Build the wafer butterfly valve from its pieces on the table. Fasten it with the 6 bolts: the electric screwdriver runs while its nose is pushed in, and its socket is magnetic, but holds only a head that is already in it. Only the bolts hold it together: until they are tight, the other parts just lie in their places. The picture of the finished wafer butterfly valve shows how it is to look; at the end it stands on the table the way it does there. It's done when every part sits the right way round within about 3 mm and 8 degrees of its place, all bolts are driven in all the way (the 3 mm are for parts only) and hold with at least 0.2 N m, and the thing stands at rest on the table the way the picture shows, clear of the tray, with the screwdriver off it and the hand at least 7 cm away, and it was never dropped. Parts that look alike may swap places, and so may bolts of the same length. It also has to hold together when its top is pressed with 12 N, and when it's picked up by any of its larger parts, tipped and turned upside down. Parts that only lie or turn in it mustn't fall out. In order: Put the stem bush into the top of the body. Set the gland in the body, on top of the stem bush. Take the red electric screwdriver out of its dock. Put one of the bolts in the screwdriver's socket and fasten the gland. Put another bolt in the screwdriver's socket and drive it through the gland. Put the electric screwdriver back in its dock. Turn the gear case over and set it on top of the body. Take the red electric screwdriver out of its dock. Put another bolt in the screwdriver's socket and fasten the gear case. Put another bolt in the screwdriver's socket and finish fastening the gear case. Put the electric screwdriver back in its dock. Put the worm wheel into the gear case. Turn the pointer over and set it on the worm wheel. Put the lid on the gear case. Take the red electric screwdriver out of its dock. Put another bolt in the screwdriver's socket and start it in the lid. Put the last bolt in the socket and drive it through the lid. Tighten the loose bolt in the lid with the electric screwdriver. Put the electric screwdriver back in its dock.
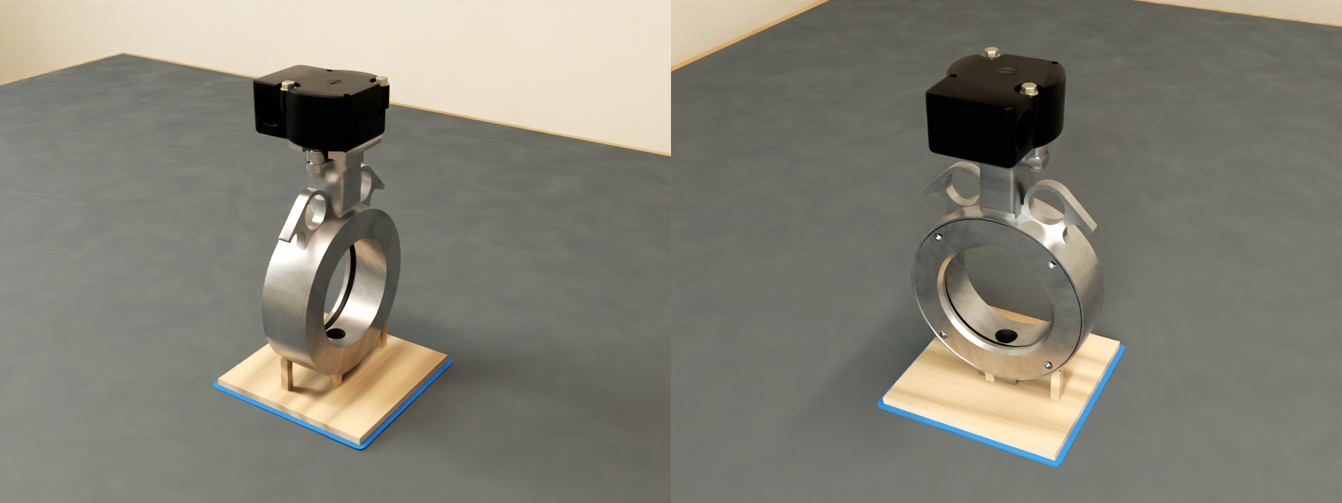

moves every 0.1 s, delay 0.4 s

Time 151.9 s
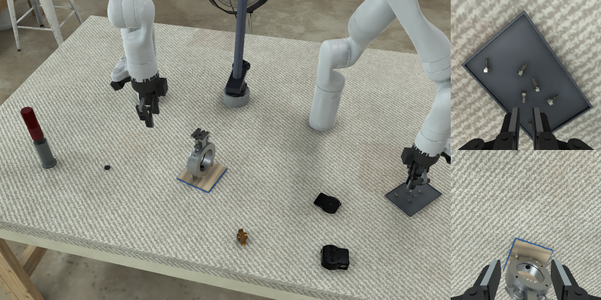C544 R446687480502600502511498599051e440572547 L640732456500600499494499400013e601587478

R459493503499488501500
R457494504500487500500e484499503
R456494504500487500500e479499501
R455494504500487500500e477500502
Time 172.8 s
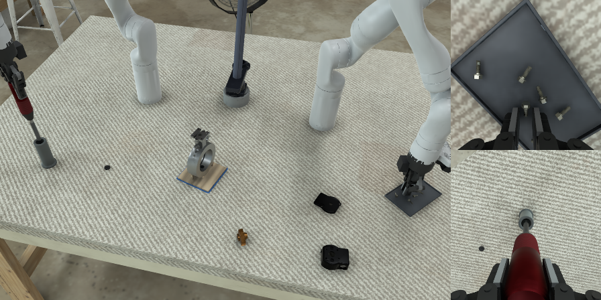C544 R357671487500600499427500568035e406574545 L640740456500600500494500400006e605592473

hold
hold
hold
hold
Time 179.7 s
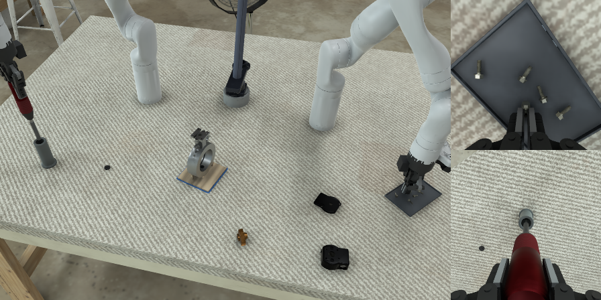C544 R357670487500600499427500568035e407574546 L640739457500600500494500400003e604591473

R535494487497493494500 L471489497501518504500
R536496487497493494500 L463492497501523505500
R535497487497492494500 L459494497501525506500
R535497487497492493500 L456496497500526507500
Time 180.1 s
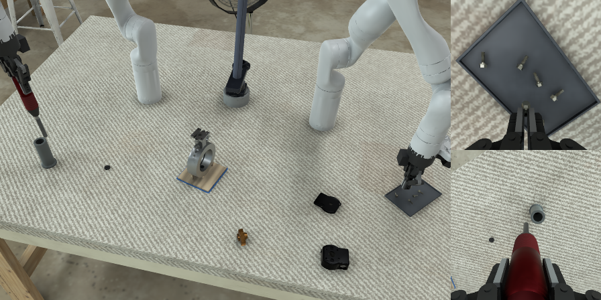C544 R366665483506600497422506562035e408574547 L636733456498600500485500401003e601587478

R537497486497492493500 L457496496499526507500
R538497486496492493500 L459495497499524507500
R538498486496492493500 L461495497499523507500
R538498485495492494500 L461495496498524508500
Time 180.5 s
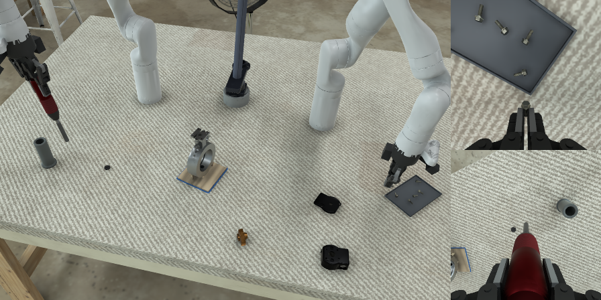C544 R381664478515599494417516553035e410573548 L619730455490599503451498413003e597584482

R538499485495492494500 L458495496497525508500
R537498486495492494500 L457494496496525508500
R537498486495493493500 L457494496495525508500
R539499486495493493500 L457495496495525509500
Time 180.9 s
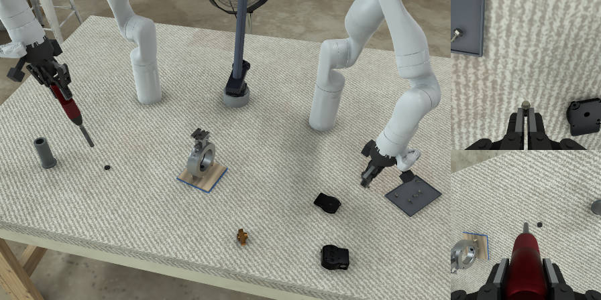C544 R398663471525596491413527541035e411573547 L602728453482598506423490437003e596583484

R539499487495492494500 L457495496495525509500
R538499486495492494500 L457495496495525509500
R537499486494493494500 L457496496494524509500
R535501486494494494500 L459496496494523509500
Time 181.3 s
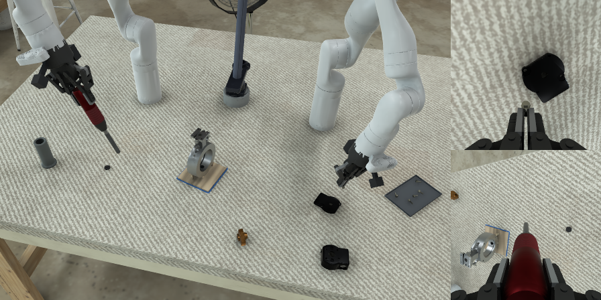C544 R414663465535593488412537529035e412573547 L583726451474596508407477470003e596582485

R534500487494494494500 L461496496493522509500
R534501487495494495500 L460495497493522509500
R533502488495494495500 L458495497492523510500
R527506490496495496500 L457494496491523510500
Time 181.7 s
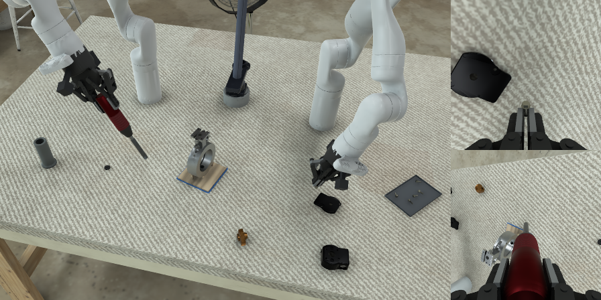C544 R428664460543589485412545517035e413573545 L567724450467594511406466503003e596583484

R519509493497497497500 L457495497491523510500
R512509496 L457495496490523510500
R507507498 L458496497490523511500
R503504499 L458495497489522511500
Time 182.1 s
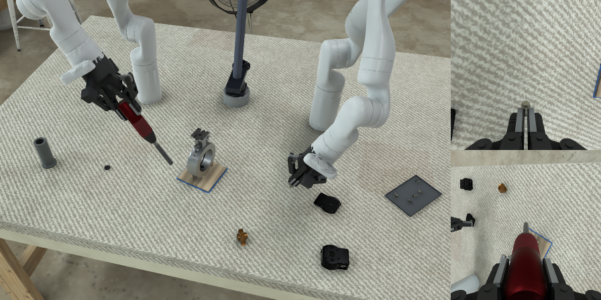C544 R444666454551584483415552505035e413575541 L547722448458590514421456542003e597586479

L458495497489521511500
L460495497489520510500
L461496497489520510500
L460496497488520511500
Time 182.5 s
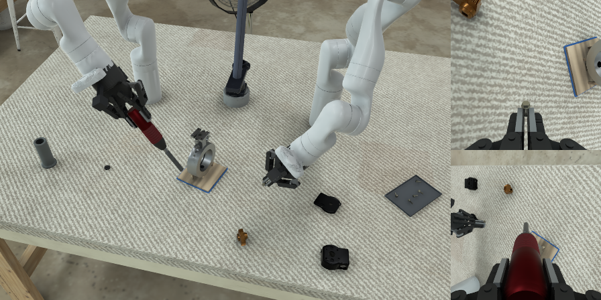C544 R448669452552584483416553504035e413575539 L529720446451585517447455572003e597590473

L458495496487520511500
L457494496486520511500
L457494496486520511500e492518482
L458495496486519511500
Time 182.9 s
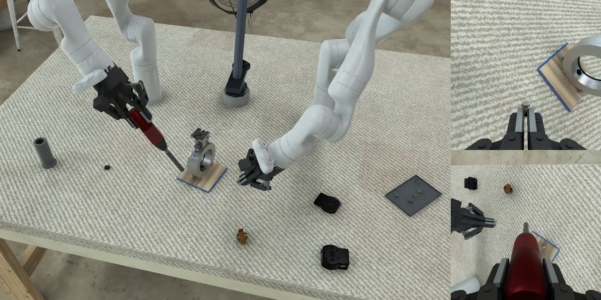C544 R448669452552584483416553504035e413575540 L511718445444581519479464591003e597597466

L460494496486518511500
L465494498488515510500
L472493498491511508500
L480493500495507505500
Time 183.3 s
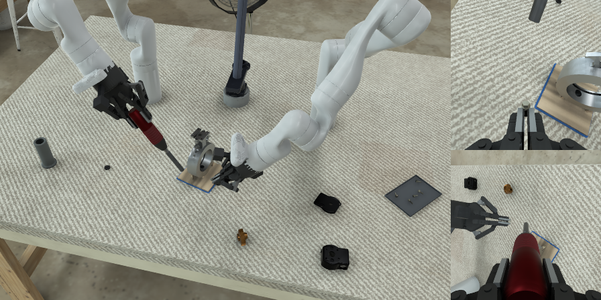C544 R448669452552584483415553504035e413575540 L492716443437575521512483598003e594604458

L488492500497503502500
L494495500498501501500
L497497500
hold
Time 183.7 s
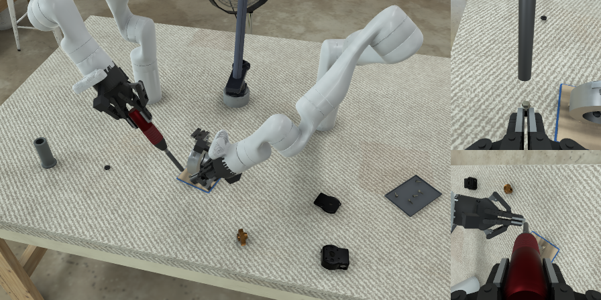C544 R448669452552584482416553504035e413575540 L480713442433571522531499595003e591610453

L501499500
L501499500
hold
hold
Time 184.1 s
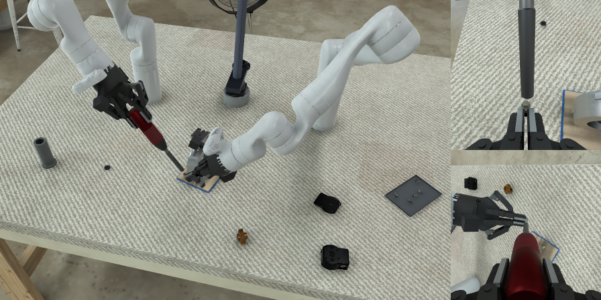C544 R448669452552584483416553504035e413575540 L478711442433571522531501595003e590610453

hold
hold
hold
hold
hold
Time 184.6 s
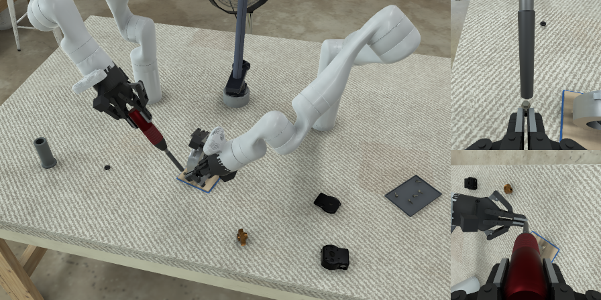C544 R448669452552584483416553504035e413575539 L478711442433571522531501595003e591610454

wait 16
L499499500
L499498501501500500500
L498496502
L498496502
L498496502501500501500
L498498501
L499499500500499500500
L499498500
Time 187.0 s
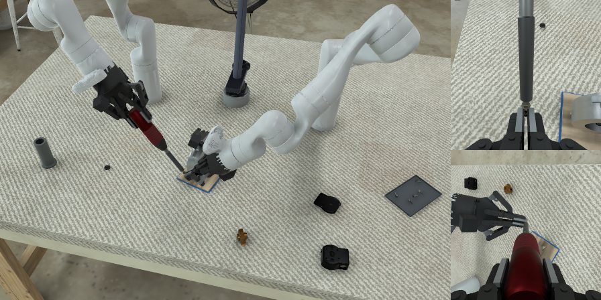C544 R448669452552584483416553504035e413575539 L477710443433570522531500595003e590609454

L500498501
L500500502
R500500499
L498501500
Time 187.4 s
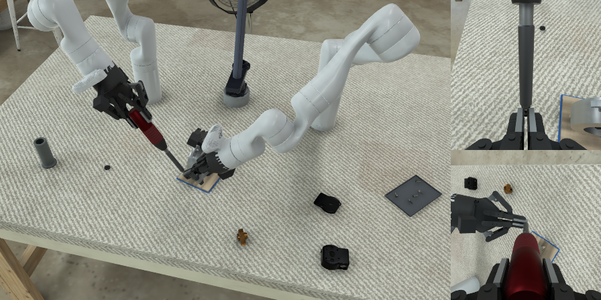C544 R448669452552584483416553504035e413575539 L477709443432570522531500595003e590609454

L498500499
L499499498
R501499500501504498500 L501498498
R500499500504508497500 L501498499
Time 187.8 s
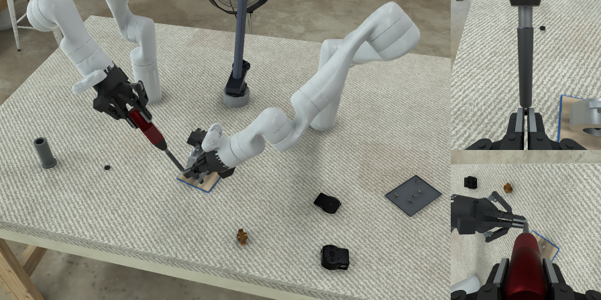C544 R448669452552584483416553504035e413575539 L477709443432570522530500595003e590609454

R500500500508513497500 L501498501
R500500500511518496500 L501499503
R500500500513522496500 L500500502
R499500500514523496500 L498500502
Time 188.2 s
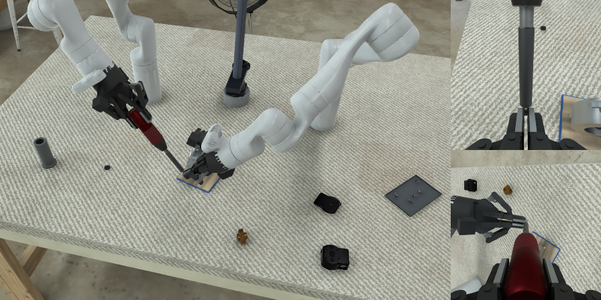C544 R448669452552583482417555510035e413575540 L477709442432570522531500595003e590609454

R500499499514523496500 L497500501
R500500499513524495500 L498500500
R501499499513523495500 L499499499
R501499500513523495500 L500498500
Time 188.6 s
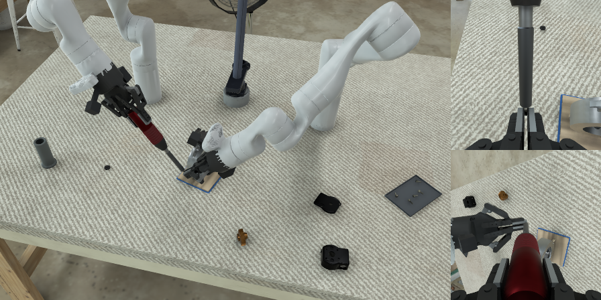C544 R448669453552584483428554544035e415575539 L477709443432570522530500595003e590608455

R501500500513523495500
R500500500513523495500
R500500500514522496500 L500499501
R500500500514522496500
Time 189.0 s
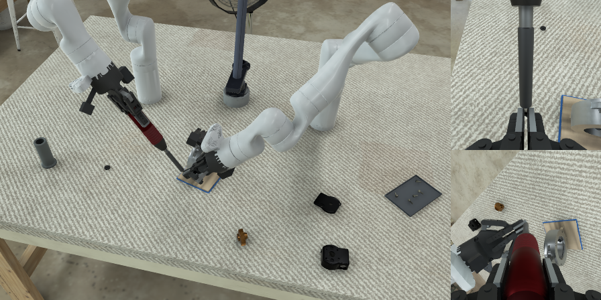C544 R448669453552584483452545576035e417575539 L477709443432570522531500595003e590609454

R501501500508515497500 L500499500
R500500500500501500500 L499499500
R500499500493490503500
R500500499490485503500
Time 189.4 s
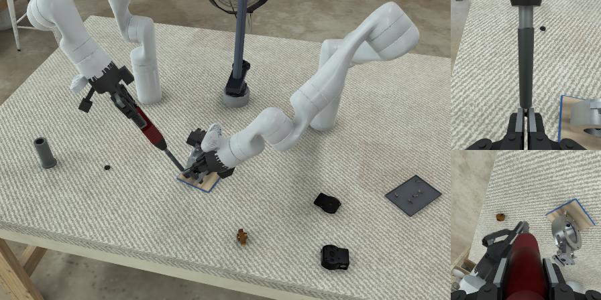C544 R448669453552584483484529594035e419575539 L477709443432570522531500595003e590608455

R500501499491487502500
hold
R501500500
hold
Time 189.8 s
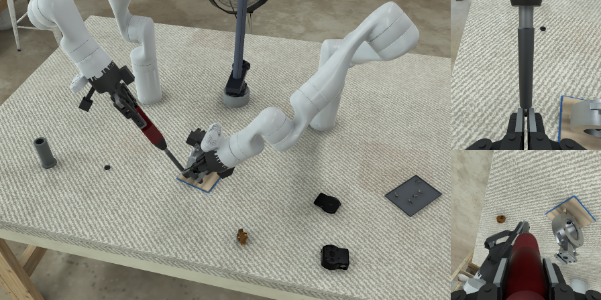C544 R448669454552584483475534591035e419575539 L476709443432570522530500595003e590608455

hold
hold
hold
hold
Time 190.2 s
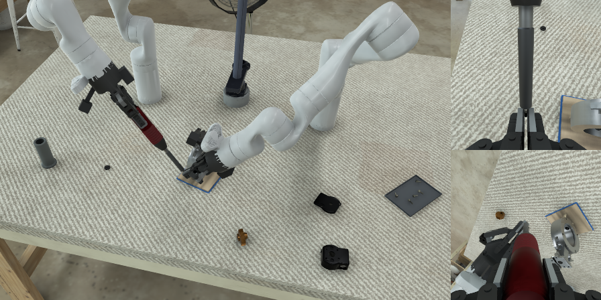C544 R448669453552584483470537588035e418575539 L476709443432570522530500595003e590608454

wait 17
L500499500500500500514
L500499500500500500509
hold
L501501500
hold
hold
hold
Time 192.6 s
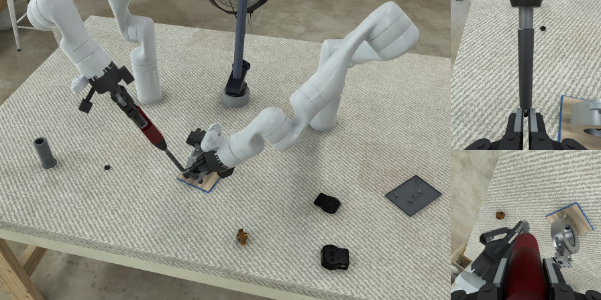C544 R448669453552584482470537588035e418575539 L476708443432570522531500595021e589608455

hold
hold
hold
hold
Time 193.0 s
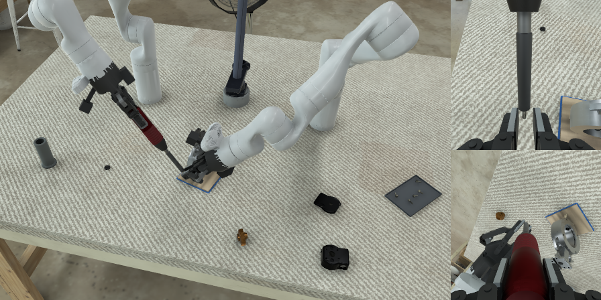C544 R448669453552584482470537588035e418575539 L476708443432570522531500595015e590608455

hold
hold
hold
hold
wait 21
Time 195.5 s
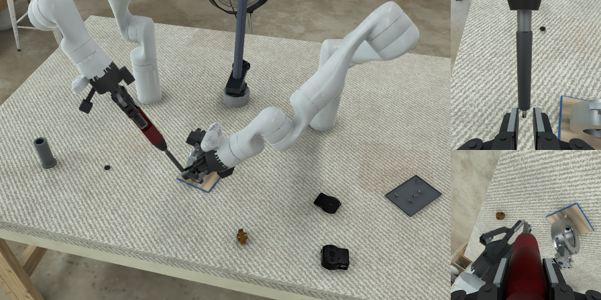C544 R448669453552584482470537588035e418575539 L476708443432570522531500595015e590608455

hold
R499498500 L501500500
R498496500 L503500499
R497494501 L506499498
R495490502499499500500 L512498497500501500500
R495485503499498501500 L522498496499501499500
R498480506499496503500 L532499495498502498500
R508474510498492507500 L541501496496503497500
R519469514496487511500 L547505499495504495500
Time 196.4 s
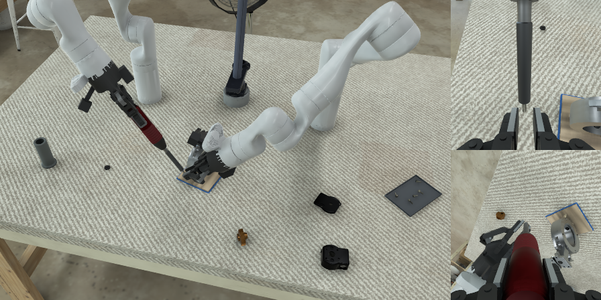C544 R448668454552584482470537588035e418574540 L478708442432570522531500595015e592608455

R529468517495483515500 L551507500494504494500
R534472520496480516500 L552507501494505494500e519485518
R538477522497479516500 L552507501494505494500
R538484523498479516500 L552507501494506494503
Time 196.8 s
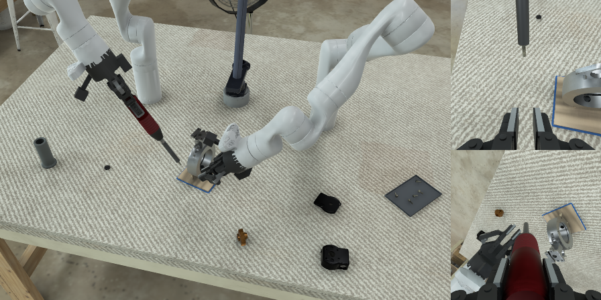C544 R449659457547587485459537584035e422572545 L493708441436574521534503594015e602604459

R539489524499478515500 L552507501494506493503
R539493524500478514500 L552508502495505493497
R538496524501478514500 L551507502495505493500
R535500522502480512500 L553507500495506493500
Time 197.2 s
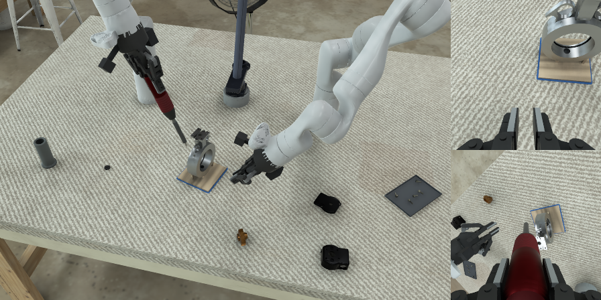C544 R462648465528596491430527566035e428571549 L515711441443580518541509591015e611598467

R527504517502485509500 L552506501495506493500
R518507511502490506500 L553507500495506493500
R510509505501495503500 L555507501495506493500
R504509502500498501500 L557508501495506493500
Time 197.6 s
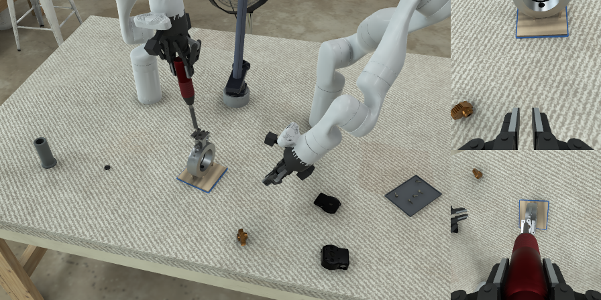C544 R478645475508600497408509539035e436572545 L538714442452587515549512587013e618594475

R501506501 L555507501495506493500
R500501501 L552506501496507493500
L551506500496506492500e506495513
L552507500496506492500
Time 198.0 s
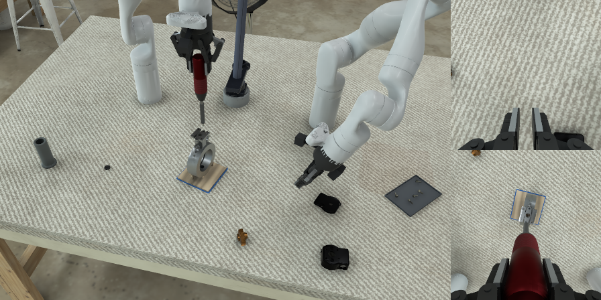C544 R485649479501600499404501528035e439573543 L561717442462592512557513581013e625591483

L552506500496506493500
L553506500496506493500
L552505500497506493500
L551506501497506493500
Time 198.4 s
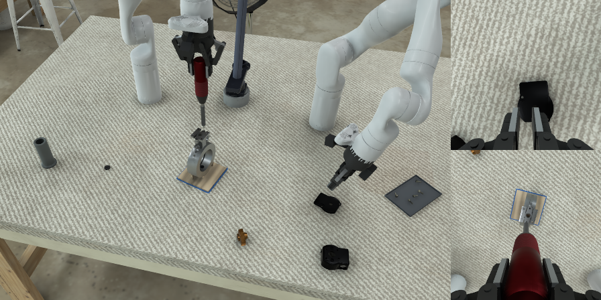C544 R485650480501600499404501527035e439573543 L584720443473596509566512574013e630589489

L551506501497506492500
L552507502497506492500
L551507501497506492500
L549508501497506493500
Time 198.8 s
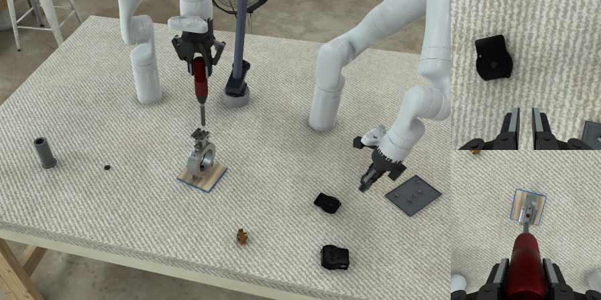C544 R485650479501600499404501527035e439573543 L606722443483598505574509567013e635589494

L543510500497506494500e507503502
L534512501498504495500
L520513500499502496500
L510512500
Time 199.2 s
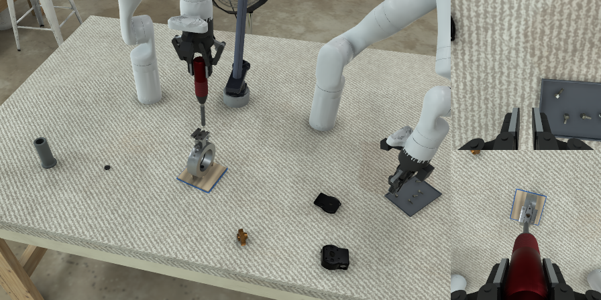C544 R485650479501600499404501527035e439573543 L628726444494600502580504559013e640590498

L502508499
hold
hold
hold
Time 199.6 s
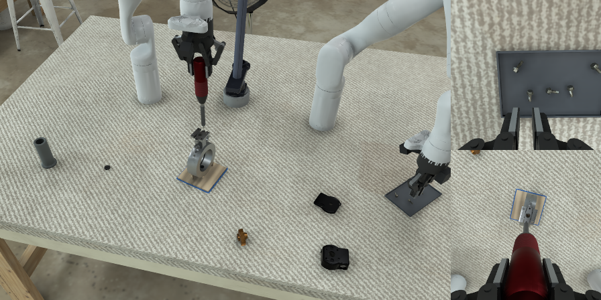C544 R485650480501600499404501527035e439573543 L641731444500600500583500555013e643592496

hold
hold
hold
hold
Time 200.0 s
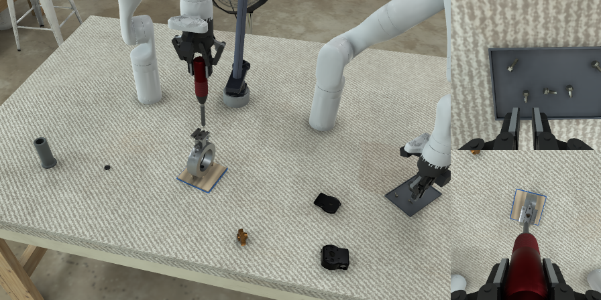C544 R485650479501600499404501527035e439573543 L641732444500600500583500555013e642592496

hold
hold
hold
hold
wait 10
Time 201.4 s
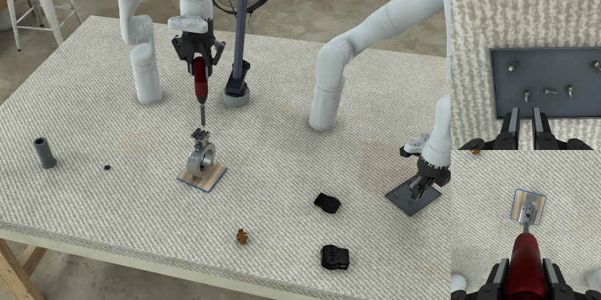C544 R485650479501600499404501527035e439573543 L641732444500600500583500555013e642592496

hold
hold
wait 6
R500500500
R500501499
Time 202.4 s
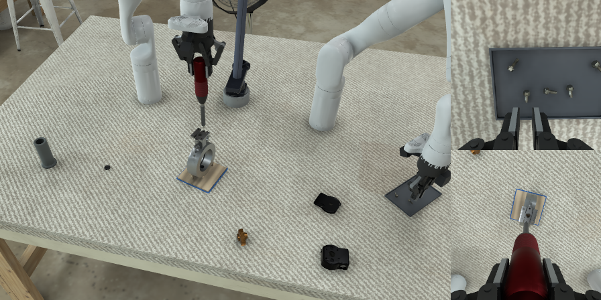C544 R485650479501600499404501527035e439573543 L641732444500600500583500555013e642592496

R500503499
R500504500
R500504500
R500502500
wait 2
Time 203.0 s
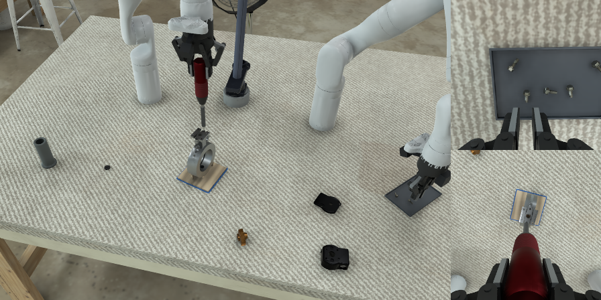C544 R485651479501600499404501527035e439573543 L641732444500600500583500555013e642592496

hold
hold
hold
hold
